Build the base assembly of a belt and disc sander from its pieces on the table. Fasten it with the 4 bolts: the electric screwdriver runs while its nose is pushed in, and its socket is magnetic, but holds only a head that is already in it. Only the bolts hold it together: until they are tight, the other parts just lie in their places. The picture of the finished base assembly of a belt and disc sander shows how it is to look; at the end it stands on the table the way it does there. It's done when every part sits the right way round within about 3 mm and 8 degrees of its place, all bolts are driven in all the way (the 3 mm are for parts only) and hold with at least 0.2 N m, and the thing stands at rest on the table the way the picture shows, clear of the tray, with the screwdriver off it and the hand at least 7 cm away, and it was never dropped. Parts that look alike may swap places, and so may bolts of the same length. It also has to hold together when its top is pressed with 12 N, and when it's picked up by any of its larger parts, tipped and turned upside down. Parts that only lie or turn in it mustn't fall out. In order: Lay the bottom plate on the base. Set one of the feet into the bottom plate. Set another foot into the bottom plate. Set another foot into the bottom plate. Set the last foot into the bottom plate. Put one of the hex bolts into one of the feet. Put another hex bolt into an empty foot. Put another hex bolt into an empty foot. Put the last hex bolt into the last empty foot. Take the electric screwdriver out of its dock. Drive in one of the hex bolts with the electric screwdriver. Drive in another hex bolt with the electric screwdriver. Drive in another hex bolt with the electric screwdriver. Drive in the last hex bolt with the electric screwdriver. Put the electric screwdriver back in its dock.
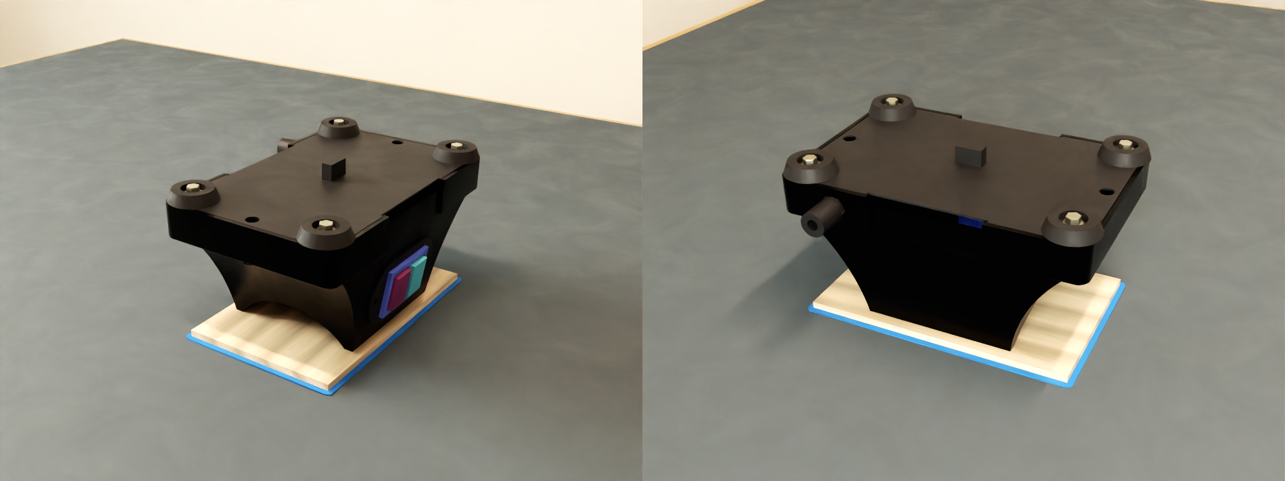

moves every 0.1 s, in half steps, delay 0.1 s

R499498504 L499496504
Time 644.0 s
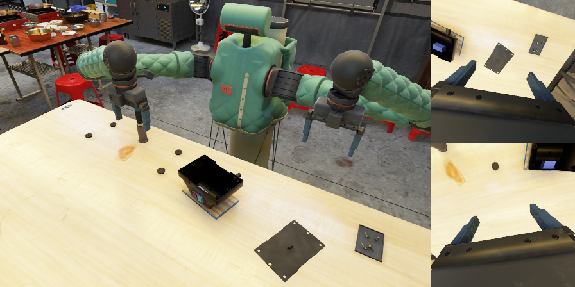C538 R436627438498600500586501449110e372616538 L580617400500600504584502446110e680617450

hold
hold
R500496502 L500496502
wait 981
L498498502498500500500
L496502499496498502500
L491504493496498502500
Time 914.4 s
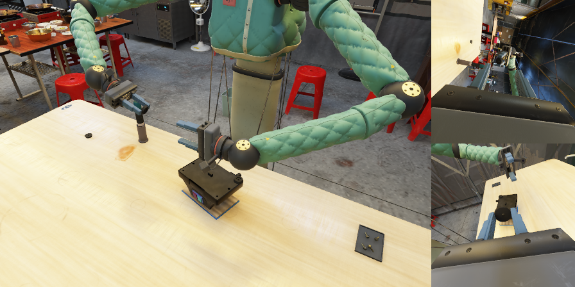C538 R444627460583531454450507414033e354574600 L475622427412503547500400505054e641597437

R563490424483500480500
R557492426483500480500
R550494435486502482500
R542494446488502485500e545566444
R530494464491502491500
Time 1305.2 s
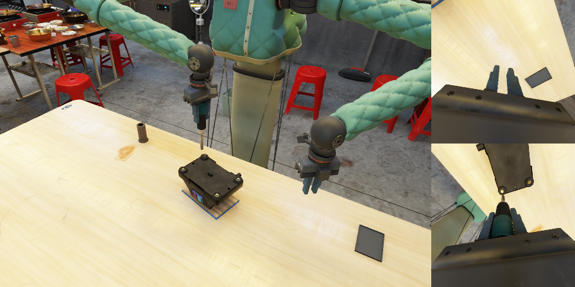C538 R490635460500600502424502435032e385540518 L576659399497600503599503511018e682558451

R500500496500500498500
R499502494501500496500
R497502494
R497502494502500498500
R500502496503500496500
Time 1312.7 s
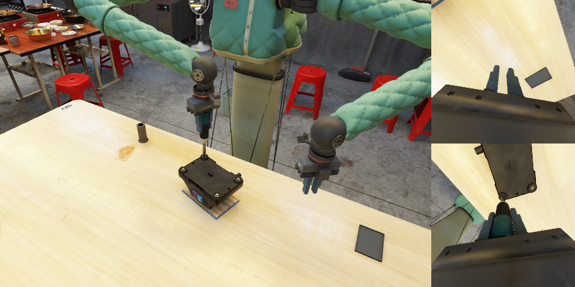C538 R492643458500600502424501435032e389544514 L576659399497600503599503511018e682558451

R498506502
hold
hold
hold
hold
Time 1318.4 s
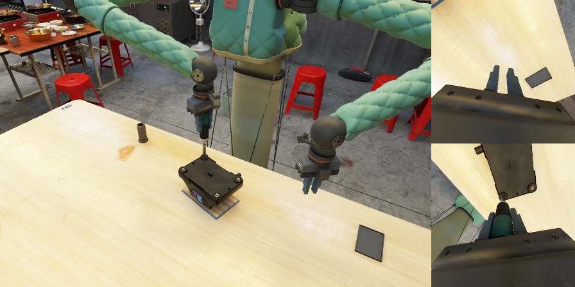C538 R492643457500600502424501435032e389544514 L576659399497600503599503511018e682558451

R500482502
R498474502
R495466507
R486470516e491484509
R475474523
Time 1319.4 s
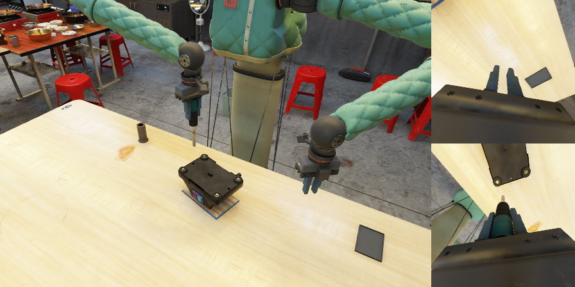C538 R480636467500600501424500435032e377538527 L576659399497600503599503511018e682558451

R429500563e451498575
R429504563 Le487502490
R429504563
R431502563
R432506565
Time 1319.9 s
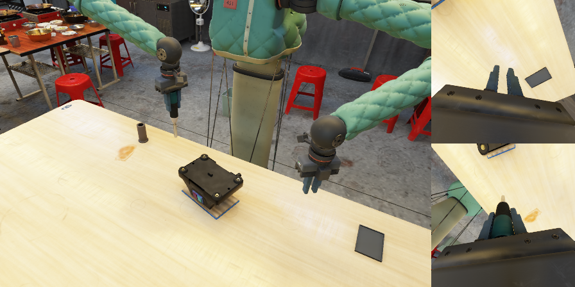C538 R461637484500600501424500435032e363536550 L576658399497600503599503511018e682557451

R429502563
R430504565e469500593
R430504565
R431504563e477502594
R431502559
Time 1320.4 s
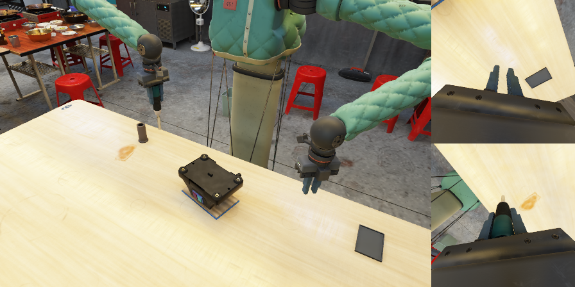C538 R441640501500600501424501435032e353538579 L576659399497600503599503511018e682559451

R431504559
R433504561
R435498557e496500593
R442500552
R455500544
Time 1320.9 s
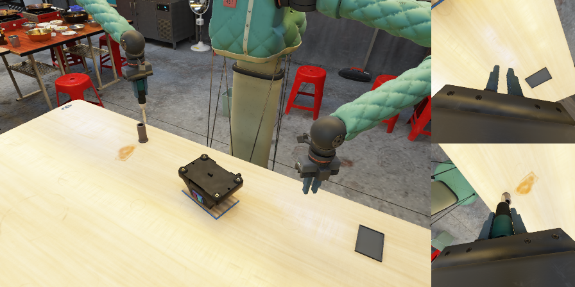C538 R423641517500600501424501435032e349538608 L576659399497600503599503511018e682558451

R466500533
R478500519
R491498507
hold
hold
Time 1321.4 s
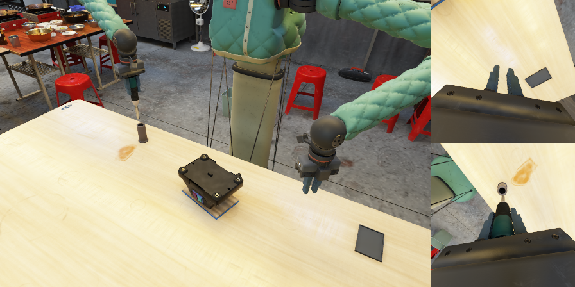C538 R415642524500600501424501435032e350540621 L576659399497600503599503511018e682558451

hold
R500496504
hold
hold
hold
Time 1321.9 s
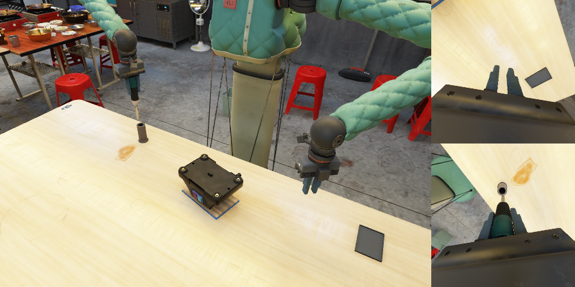C538 R415642524500600501424501435032e350540622 L576659399497600503599503511018e682558451

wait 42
R500498502
R504502498
R507510493
R509522491e497504458
R511534491 Le491504491
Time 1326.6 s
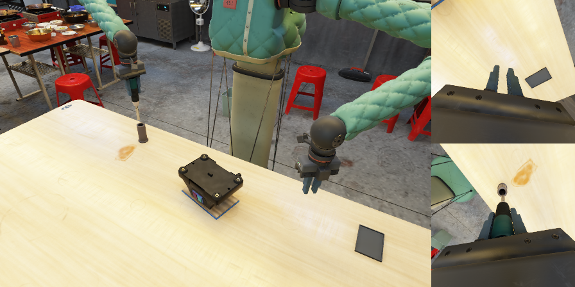C538 R415643523500600501424501435032e349540619 L576659399497600503599503511018e682558451

R507542493e499512458
R504548500500500498500
R500542498
R500550504e499538480
R500542504e500544488 Le491510491
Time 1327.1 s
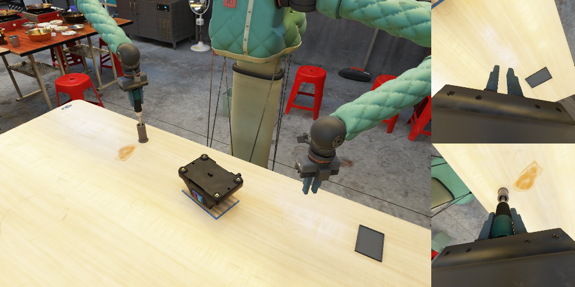C538 R417656521501600501424501435032e349544611 L576659399497600503599503511018e681557451

R500534504
R498522500
R498520502
R500514502
R500512502
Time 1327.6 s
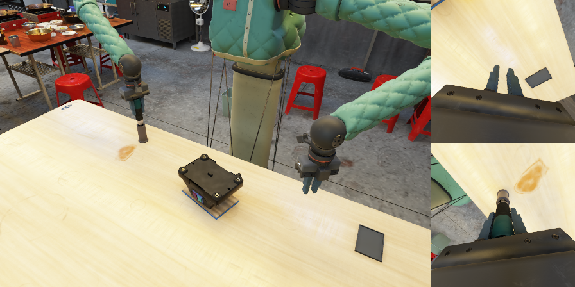C538 R417666521501600501424501435032e349551610 L576659399497600503599503511018e682558451

R500508502
R500504502
hold
hold
hold
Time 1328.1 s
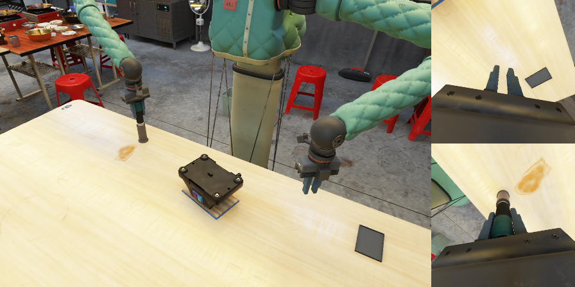C538 R417668521501600501424501435032e349553609 L576659399497600503599503511018e682558451

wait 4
R500498502500500500528
hold
hold
hold
R499498504
hold
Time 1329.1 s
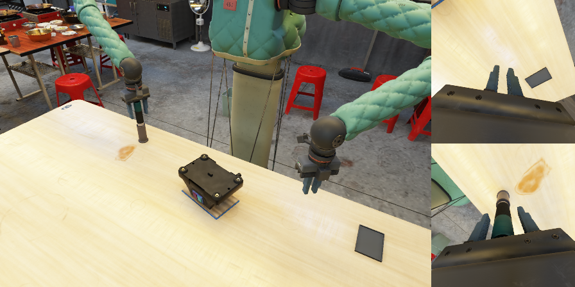C538 R417668520501600501424501435060e349553609 L576659399497600503599503511018e682558451

hold
hold
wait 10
R500492502
R500482502
R499468504
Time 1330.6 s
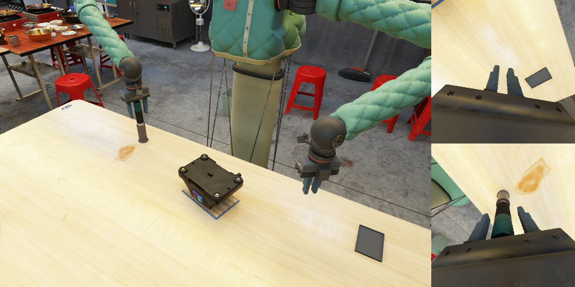C538 R417667521501600501424501435060e349552609 L576659399497600503599503511018e682558451

R500456504
R500444502e499476504
R500438500 Le489506491
R500434502e499474510
R500430500
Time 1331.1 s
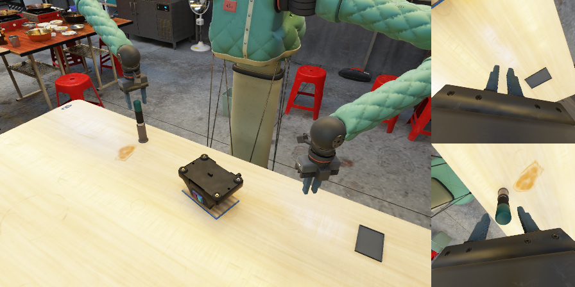C538 R417653520500600501424501435060e349547613 L576658399497600503599503511018e682559451

R500436504
R498432502
R497440504
R499446504e500478502
R500462502 Le489500491
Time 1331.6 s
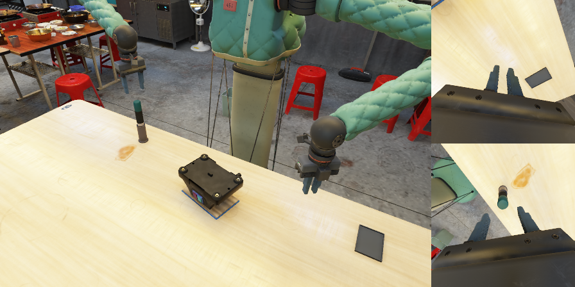C538 R417636521500600501424501435060e349541619 L576659399497600503599503511018e682559451

R498478502
R499490504
hold
hold
hold
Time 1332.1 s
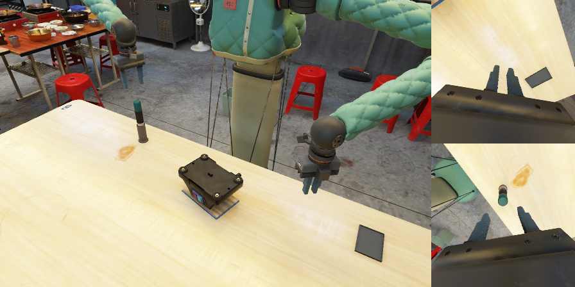C538 R417632521501600501424501435060e350539621 L576659399497600503599503511018e682558451

hold
hold
hold
hold
hold
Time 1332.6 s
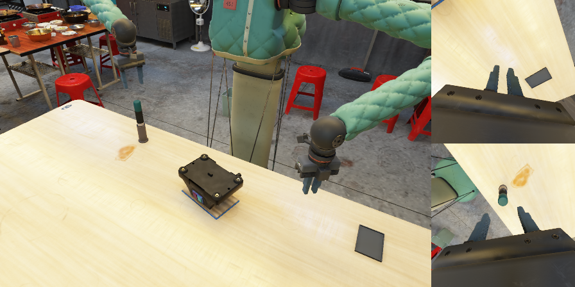C538 R417632521501600501424501435060e350539621 L576659399497600503599503511018e682558451

hold
hold
hold
hold
hold
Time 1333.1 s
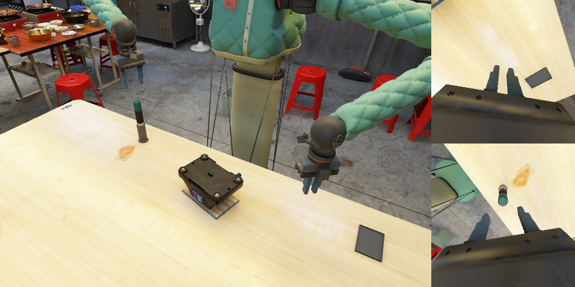C538 R417632521501600501424501435060e350539621 L576659399497600503599503511018e682558451

done
